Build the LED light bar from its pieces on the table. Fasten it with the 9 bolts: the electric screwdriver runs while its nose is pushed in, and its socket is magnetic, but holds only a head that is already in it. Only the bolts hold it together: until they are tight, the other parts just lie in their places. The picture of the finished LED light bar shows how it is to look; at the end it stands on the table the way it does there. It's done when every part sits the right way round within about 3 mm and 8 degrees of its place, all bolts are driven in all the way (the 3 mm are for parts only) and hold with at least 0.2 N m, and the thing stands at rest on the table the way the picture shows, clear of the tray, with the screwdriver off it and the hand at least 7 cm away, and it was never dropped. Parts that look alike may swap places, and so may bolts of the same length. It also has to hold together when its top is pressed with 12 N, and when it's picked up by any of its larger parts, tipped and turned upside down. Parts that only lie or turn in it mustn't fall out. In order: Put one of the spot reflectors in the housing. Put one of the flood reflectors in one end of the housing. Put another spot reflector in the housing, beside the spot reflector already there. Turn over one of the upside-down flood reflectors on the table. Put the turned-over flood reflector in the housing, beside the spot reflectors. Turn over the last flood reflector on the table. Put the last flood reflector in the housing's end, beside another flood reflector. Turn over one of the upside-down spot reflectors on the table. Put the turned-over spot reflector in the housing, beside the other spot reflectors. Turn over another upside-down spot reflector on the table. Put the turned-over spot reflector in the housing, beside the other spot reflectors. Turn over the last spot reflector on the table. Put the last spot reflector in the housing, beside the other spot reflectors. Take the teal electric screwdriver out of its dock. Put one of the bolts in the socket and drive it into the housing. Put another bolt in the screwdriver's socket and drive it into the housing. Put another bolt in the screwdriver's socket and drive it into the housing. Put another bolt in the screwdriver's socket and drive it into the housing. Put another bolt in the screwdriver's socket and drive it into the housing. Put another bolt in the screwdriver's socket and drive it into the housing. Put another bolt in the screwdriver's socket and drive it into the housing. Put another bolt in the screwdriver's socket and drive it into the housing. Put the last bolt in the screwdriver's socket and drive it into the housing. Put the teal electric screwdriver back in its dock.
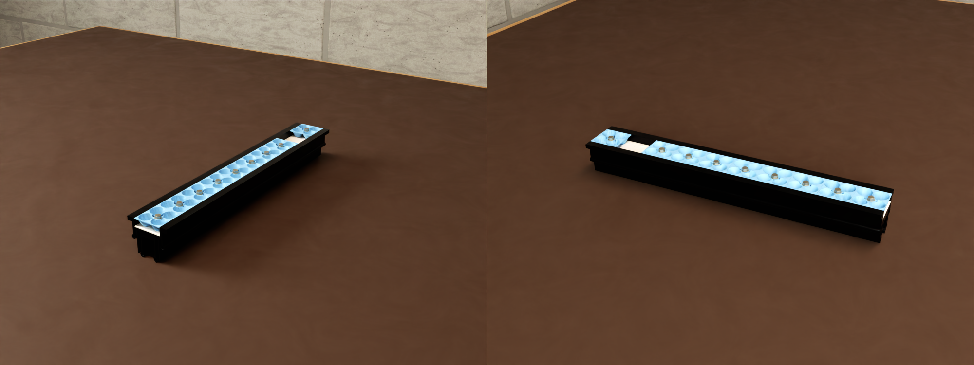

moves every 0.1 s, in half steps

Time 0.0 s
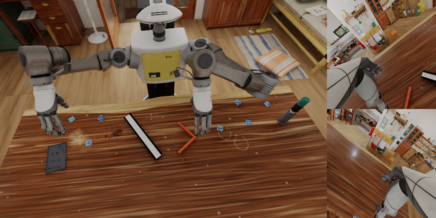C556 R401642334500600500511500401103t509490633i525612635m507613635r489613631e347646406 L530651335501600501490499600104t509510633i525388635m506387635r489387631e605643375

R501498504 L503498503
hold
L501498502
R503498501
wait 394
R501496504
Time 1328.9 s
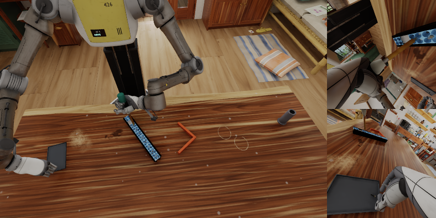C556 R357711304494599510598508484000t518539622i519562623m507547580r489543571e321644385 L436675361412508453542467415000t522436616i522459572m506460572r490463566e538669435

L533480473530502522500r500492493
L533486473530502522500m500490491
L532490475527500519500e495496485
L524494482519500513500
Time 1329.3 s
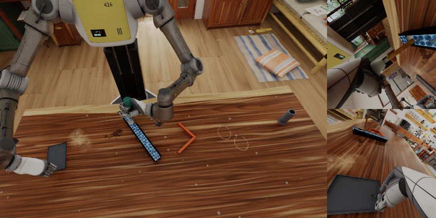C556 R357711304494599510598508484000t518539622i519562623m507547580r489543571e321644385 L442672355411504455545492411000t522436615i522459572m506460572r490463566e538669432

L512496490511500509500
L503498497
hold
L501498502
hold
L501496502502500499500m501490492
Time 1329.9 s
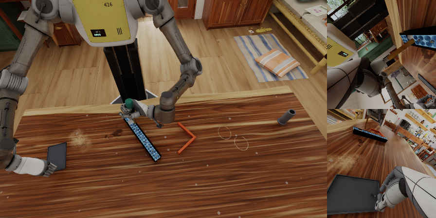C556 R357711304494599510598508484000t518539622i519562623m507547580r489543571e321644385 L443672354411502455545496411000t522436615i522459572m506460572r490463566e537669431

hold
hold
hold
hold
Lm500490492
hold
Lr499492493
Lm499490492
Li501494490
hold
hold
hold
hold
hold
hold
hold
hold
hold
Li500494490m500490491
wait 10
Lm501490492
hold
hold
Lr499493493
Lm500490492
hold
hold
hold
hold
hold
Lm499490492
hold
hold
hold
hold
Lr499492494
hold
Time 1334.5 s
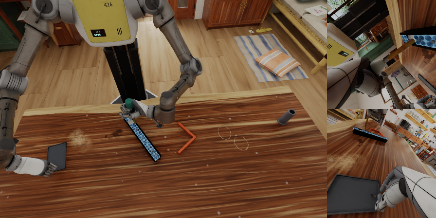C556 R357711304494599510598508484000t518539622i519562623m507547580r489543571e321644385 L443672354411502455545496411000t522436615i522459573m506460572r489463566e537669431

hold
hold
hold
Lm500490491
hold
hold
hold
Lr500493493
Li501494489m501490492
hold
hold
hold
hold
hold
hold
Lm499490492
Li500494489
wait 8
Lr499492494
hold
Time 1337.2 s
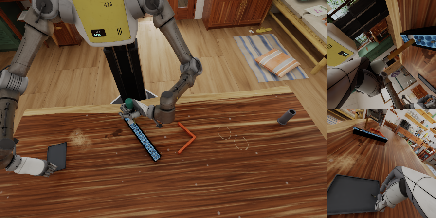C556 R357711304494599510598508484000t518539622i519562623m507547580r489543571e321644385 L443672354411502455545496411000t522436615i522459572m506460572r490463566e537669431

hold
Lm500490491
hold
R500502506500502500500
R500508513
R499516517499504498500 Lr499493493
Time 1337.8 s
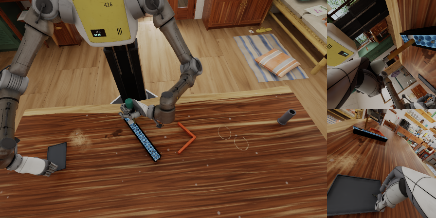C556 R357712306494599510598508483000t518539622i519562623m507547580r489543571e320644386 L443672354411502455545497411000t522436616i522459572m506460572r490463566e537669431

R500522519499504498500
R499524517500504500500
R500520513 Lm501490492
R500512506498502501500 Li500494490
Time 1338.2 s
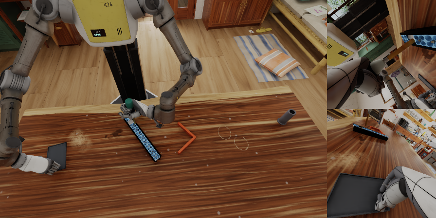C556 R357717308495599510598507480000t518539622i519562623m507547580r489543571e319647389 L443672354411502455545496411000t522436615i522459572m506460572r490463566e537669431

R499506504
hold
hold
Ri500500501
Lm500490492
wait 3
Lm499490492
Lr500492493
R501500502
hold
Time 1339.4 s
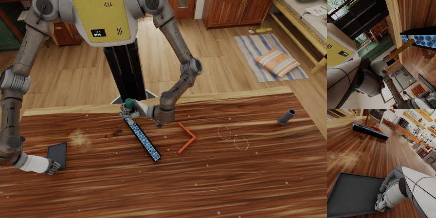C556 R356717308495599510598507480000t518539622i519561624m507547580r489543571e319648389 L443672354411502455545496411000t522436615i521459573m506460572r490463566e537669431

Rt500502500i500497500
Rt500504500i500495500 L501498502
hold
Rt501504500i501496500
R501500504t500504500i500498500 Li501494490m500490491
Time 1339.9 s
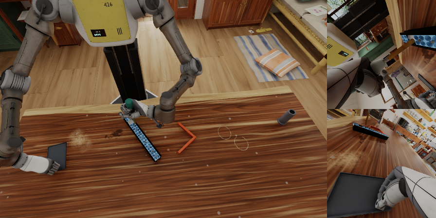C556 R356718308494599510598507480000t518543622i520557624m507547580r489543571e319648389 L443672354411502455545496411000t522436615i521459573m506460572r490463566e537669431

Rt500502499i500498499r500500499
Rt500504498i500496498m500500497r500500497
R499500503
R501500502t500504499m500500496r500500497
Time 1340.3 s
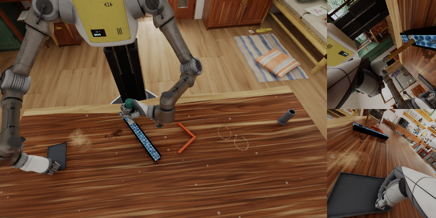C556 R356718308494599510598507480000t519543622i520555623m507547577r489543569e319648389 L443672354411502455545496411000t522436615i522459572m506460572r490463566e537669431

Rt500504499m500500497r500500497
Rt500504499m500500497r500500497
Rt500504499m500500497r500501497
Rt500504499
